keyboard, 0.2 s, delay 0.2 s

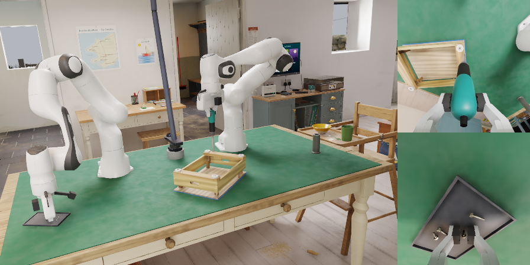R -629 634 1170, 0 100 -1, 48 -1 -88, 10. L 42 353 1613, 0 100 1, 57 -1 82, 35. Camera 650, -2 27 96, 100 6 0

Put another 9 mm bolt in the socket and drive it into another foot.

R> x10 L> x10
